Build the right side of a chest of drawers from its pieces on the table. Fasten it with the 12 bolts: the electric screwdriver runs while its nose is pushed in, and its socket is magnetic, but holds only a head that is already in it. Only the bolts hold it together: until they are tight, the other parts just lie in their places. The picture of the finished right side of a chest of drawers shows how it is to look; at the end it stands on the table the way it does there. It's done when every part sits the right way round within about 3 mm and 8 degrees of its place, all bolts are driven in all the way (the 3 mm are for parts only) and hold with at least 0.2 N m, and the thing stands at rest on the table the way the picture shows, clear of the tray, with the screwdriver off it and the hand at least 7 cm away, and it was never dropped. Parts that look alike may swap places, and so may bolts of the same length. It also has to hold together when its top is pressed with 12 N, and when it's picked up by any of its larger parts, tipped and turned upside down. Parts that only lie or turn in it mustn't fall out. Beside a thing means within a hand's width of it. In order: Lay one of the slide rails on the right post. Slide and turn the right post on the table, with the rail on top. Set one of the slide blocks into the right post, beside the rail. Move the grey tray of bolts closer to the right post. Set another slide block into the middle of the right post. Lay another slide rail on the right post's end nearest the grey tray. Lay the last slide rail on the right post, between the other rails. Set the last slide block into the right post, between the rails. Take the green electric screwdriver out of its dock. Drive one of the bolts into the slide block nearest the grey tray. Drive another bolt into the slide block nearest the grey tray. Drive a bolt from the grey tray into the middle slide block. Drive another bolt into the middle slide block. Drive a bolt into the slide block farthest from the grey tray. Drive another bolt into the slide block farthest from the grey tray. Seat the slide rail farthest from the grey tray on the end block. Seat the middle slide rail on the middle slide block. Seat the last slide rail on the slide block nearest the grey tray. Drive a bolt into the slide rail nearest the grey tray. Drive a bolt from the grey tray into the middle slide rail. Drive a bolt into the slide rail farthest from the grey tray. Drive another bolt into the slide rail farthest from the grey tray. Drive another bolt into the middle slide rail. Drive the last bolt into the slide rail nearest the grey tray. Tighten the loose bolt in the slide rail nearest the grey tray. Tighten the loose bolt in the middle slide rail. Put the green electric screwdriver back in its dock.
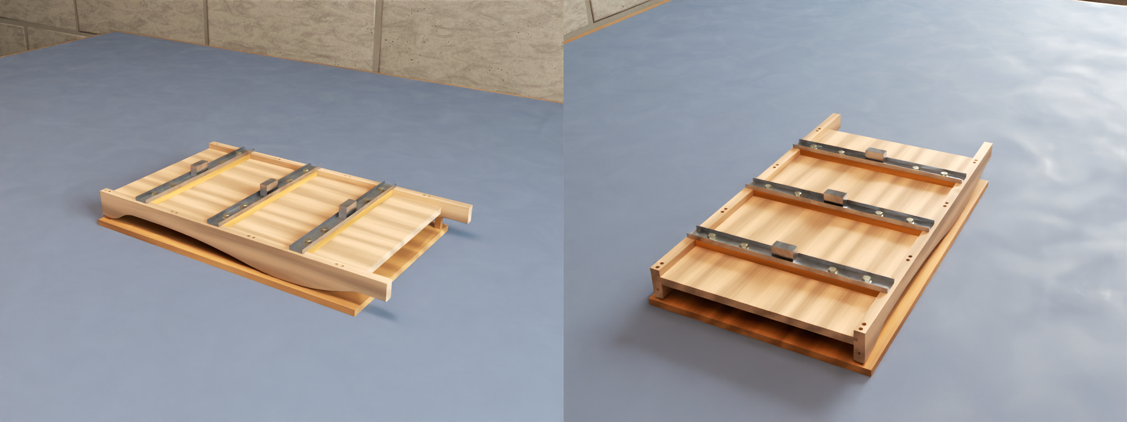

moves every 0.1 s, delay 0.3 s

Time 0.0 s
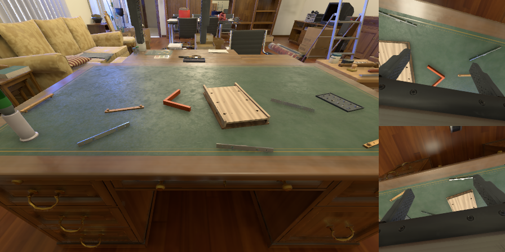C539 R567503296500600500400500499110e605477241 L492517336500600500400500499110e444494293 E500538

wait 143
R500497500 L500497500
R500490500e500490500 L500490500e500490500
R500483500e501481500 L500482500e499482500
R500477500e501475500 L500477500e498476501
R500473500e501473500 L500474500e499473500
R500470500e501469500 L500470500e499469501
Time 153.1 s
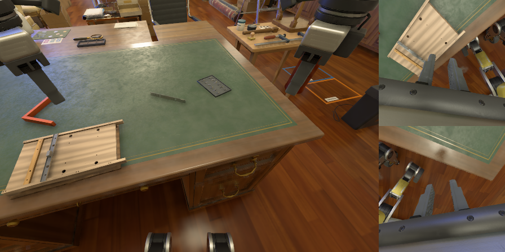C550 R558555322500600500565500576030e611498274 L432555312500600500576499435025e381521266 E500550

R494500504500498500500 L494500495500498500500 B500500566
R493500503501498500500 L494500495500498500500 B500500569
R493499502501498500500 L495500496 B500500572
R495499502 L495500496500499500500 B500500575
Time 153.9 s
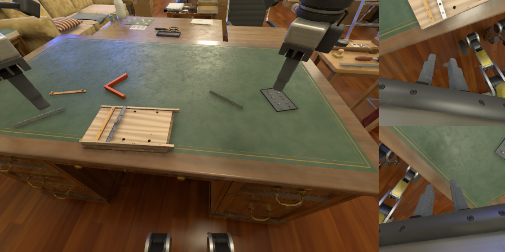C550 R552555325501600500561499579030e607496278 L426555308501600500579499439025e378522259 E500550

R497500501500499501500 L498500498 B500500584
L498500498 B500500585
R498500501500499500500 L499500498500499500500 B500500586
L499500499 B500500586
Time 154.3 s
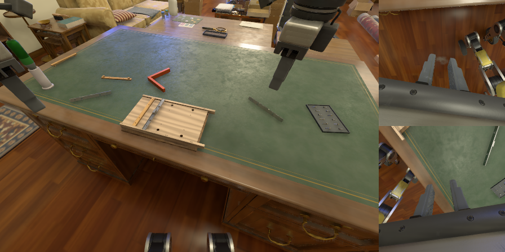C550 R550555326501600500560499580030e605496279 L425555307501600500580499441025e377523258 E500550

B500500585
B500500584
R501500499 L501500500 B500500584
R501500499 L501500501 B500500583
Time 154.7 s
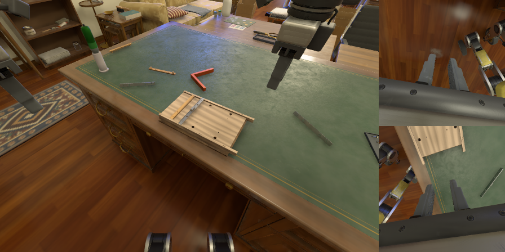C550 R549555326500600500559500581030e605496280 L424555306501600500581499441025e377523257 E500550

R502500499e501496498 L502500501500501500500 B500500580
R503500499500501500500 L502500502 B500500578
R503500498 L503500502500501500500 B500500576
R504501498500501500500 L503500503 B500500573
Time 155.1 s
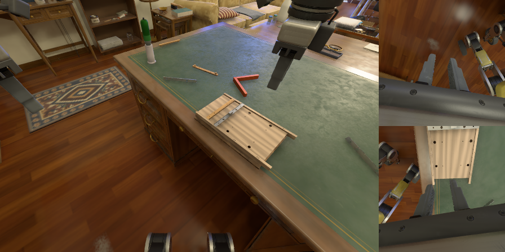C550 R550555326500600500559500581030e605496280 L425555306501600500581499441025e377523257 E500550

R505500498 L504499503500501500500 B500500570
R505500498500502500500 L504500503500502500500 B500500567
R505500497 L504500504 B500500563
R505500497500501500500 L505500504500501500500 B500500559
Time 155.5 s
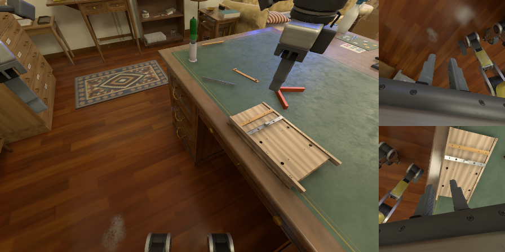C550 R551555326500600500560500580030e606496279 L426556307501600500580499440025e377523258 E500550

R506500497501502500500 L506500504500502501500 B500500555
R507500497 L506500505 B500500551
R507500496500502500500 L506500505500502500500 B500500546
R507500496500502500500 L506500505500502500500 B500500541
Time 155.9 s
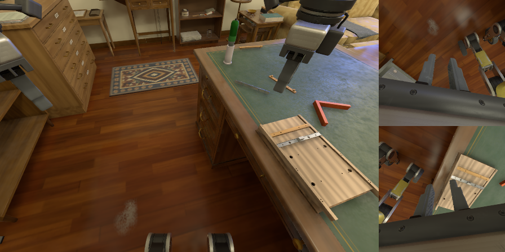C550 R553555324500600500561500579030e608496277 L427556309501600500579499439025e378523260 E500550

R508500496500502500500 L507500505500502500500 B500500536
R508500496500502500500 L507500505500502500500 B500500532
R508500496500502500500 L507500506500503500500 B500500526
R509500495500503500500 L507500506500503500500 B500500520
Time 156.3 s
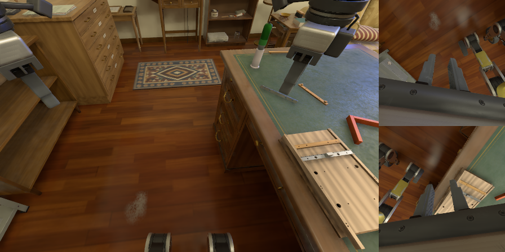C550 R556555323500600501564499577030e610497275 L430556311501600500577500436025e380522264 E500550

R509500495500503500500 L509500506500502500500 B500500515
R509500495500502500500 L509500506500502500500 B500500510
R508500495500502500500 L508500506500503500500
R508500495500503500500 L508500505
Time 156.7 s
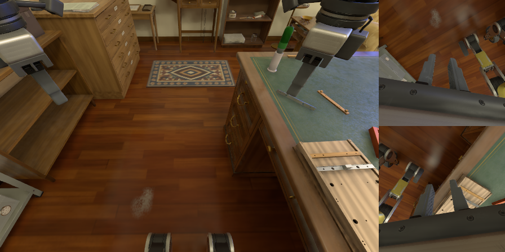C550 R560555321500600501566499575030e613498272 L433556313501600500574499433025e382521267 E500550

R507500496 L507500504500502500500
R504500497499501500500 L504500503
hold
R501500500
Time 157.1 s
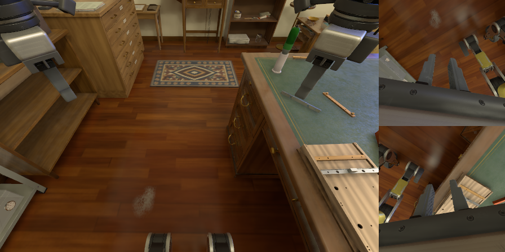C550 R563555319500600501569499572030e616500269 L437556316501600500572499431025e384521271 E500550

hold
hold
hold
hold
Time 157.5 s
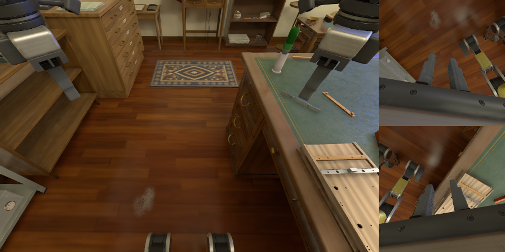C550 R565555318500600500570500571030e617501268 L438556317501600500571499430025e385521272 E500550

hold
B498500500
B492500500
B481500499
B469500499
R501499498 L501499499 B458500499
B449500499
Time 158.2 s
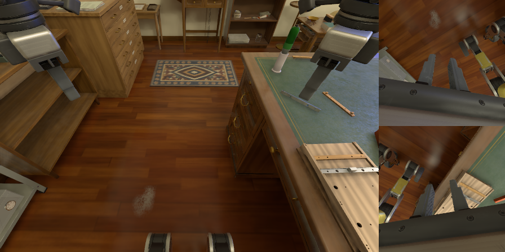C551 R565555318500600500570500571030e617501268 L438556317501600499571499430025e385521272 E500550

B443500498
B438500498
R500500499 B435500498
B434500498
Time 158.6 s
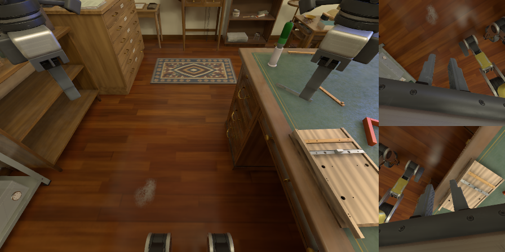C551 R565555318500600500570500571030e617501268 L438556317501600499571499430025e385521272 E500550

B436500498
B440500498
B445500499
B452500499
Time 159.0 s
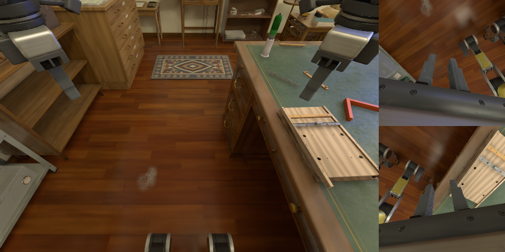C550 R565555318500600500570500571030e617501268 L438556317501600500571499430025e385521273 E500550

B461500499
B472500499
B483500499
L499501501 B494500498
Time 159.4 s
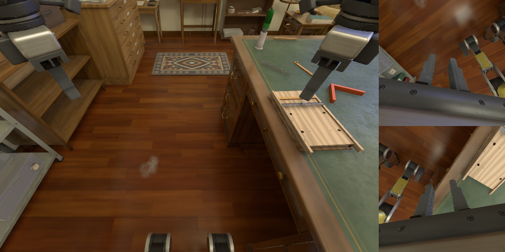C550 R565555318500600500570500571030e617501268 L438555317501600500571499430025e385521273 E500550

R501500500500501500500 L501501502500501500500 B500500491
R507500497500502500500 L507501506500502500500 B501500476
R515500490500504500500 L516500509500504500500 B500500460
R521500485500506500500 L522499511500506500500 B499500447
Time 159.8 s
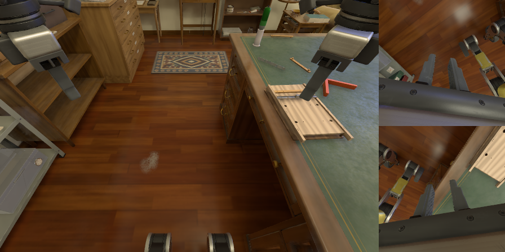C550 R565555318500600500570500571030e617501268 L438555317501600500571500430025e385521273 E500550

R520501485500506500500 L522499512500506500500 B499500438
R516500488500505500500 L518500510500505500500 B499500432
R511500491499504500500 L513500506500504500500 B500500430
R506500495 L507500503 B500500433
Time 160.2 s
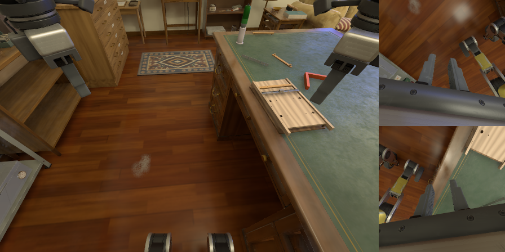C550 R571555314500600500574500567030e621504263 L444556320501600500567499426025e388520278 E500550

R500500499 L500500500 B500500440
R494499504500498500500 L493500497500498500500 B500500451
R488499509500496500500 L487500494500496500500 B500500465
R483500513500495499500 L481501491500495500500 B500500480
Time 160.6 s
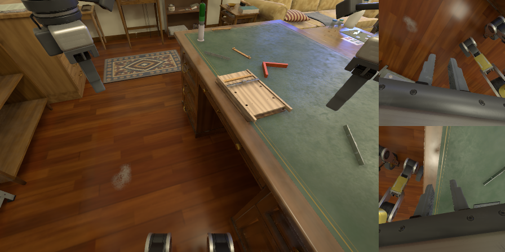C550 R576555310500600500578500563030e624508258 L449556323501600499563499422025e393519283 E500550

R480500515500495499500 L478500488500494500500
R481500514500494500500 L479500487500494500500
R486500510500495500500 L485500491500496500500
R492500505 L492500495500498500500
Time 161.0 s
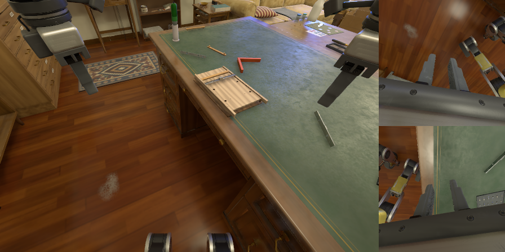C550 R571555314500600500575500567030e621505262 L444556321500600499567499425025e389520279 E500550

R497500502e497495501
L500500499
hold
hold
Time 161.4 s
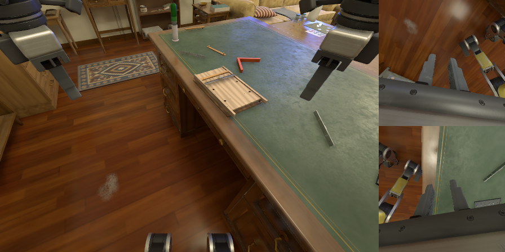C550 R565555318501600500570500571030e617501269 L438556317501600500571499430025e385521273 E500550

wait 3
E497500
E478500
E448500
E416500
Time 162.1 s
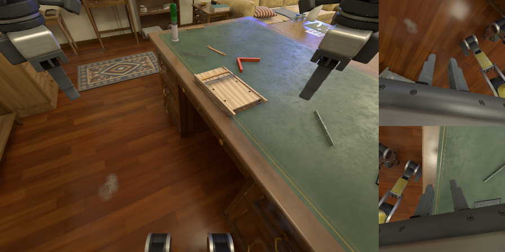C550 R565555318501600500570500571030e617500268 L438556317500600500571499430025e385521272 E500550

E396500
E396500
E417500
E450500
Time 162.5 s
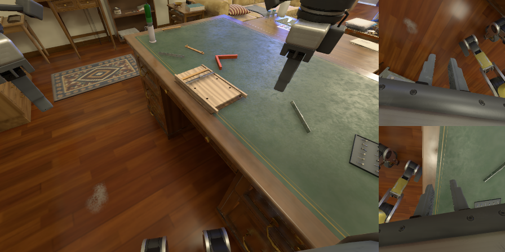C550 R549555328501600500557500582030e608500288 L424556304501600500582499443025e379521251 E490550

hold
hold
hold
hold
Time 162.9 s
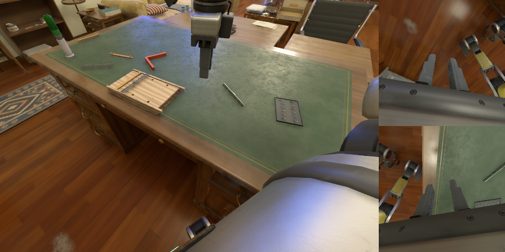C550 R509555338501600500522500598030e579500323 L402556269501600500598499478025e380521203 E468550

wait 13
R501501501500499500540
R505502502500497500540
R511504504500495500540
R519508506500491500540
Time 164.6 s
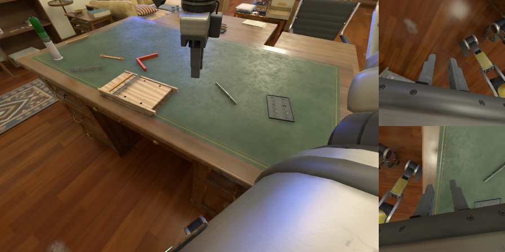C550 R506555338501600500519500598030e576500325 L401556266501600500598499481025e381521200 E466550

R526512508500487500534
R532516512500484500500
R536518514500482500500
R537518514500482500500
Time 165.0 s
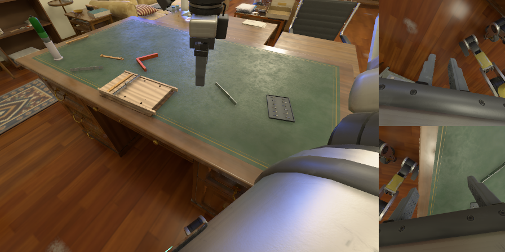C550 R510557340501600500511500599105e581504325 L401556266501600500598499481025e381521200 E466550

R537517514500482500500
R537517513500481499500
R537517513500481499500
R537517514500481500500
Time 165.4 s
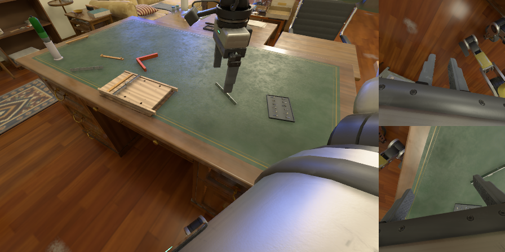C551 R525564346500600500485500599109e593515320 L401556266501600500598499481025e381521200 E466550

R537516514500481500500
R537516514500482500500
R537515514500482500500
R538514514500481499500
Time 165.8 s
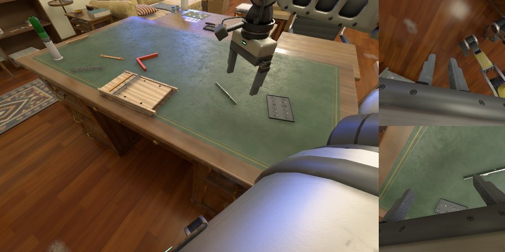C550 R541572352500600500458500591109e602525314 L401556266501600500598499481025e381521200 E466550

R538514514500481499500
R537515514500481500500
R537516514500481500500
R538517513501481500500
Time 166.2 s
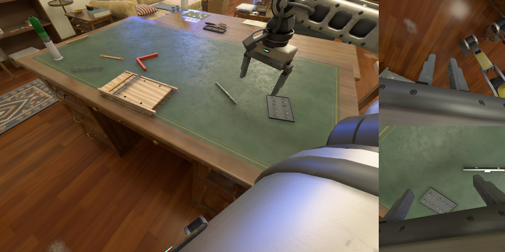C550 R558579358500600500434500575109e608533307 L401556266501600500598499481025e381521200 E466550

R539518512501481500500
R539518513500482500500
R536519514500483499500
R529522511500484499500
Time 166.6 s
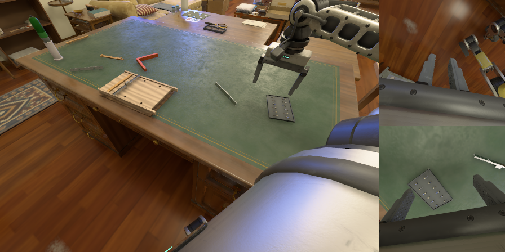C551 R574586364500600500416500554109e610536302 L401556266501600500598499481025e381521200 E466550

R522524508501487500500
R515523505501492500500
R508520503500496500500
R503514502
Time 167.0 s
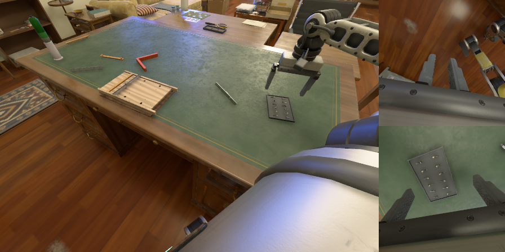C550 R591596370500600500404500528109e611536301 L401556266501600500598499481025e381521200 E466550

R501509501
hold
R499501500
hold
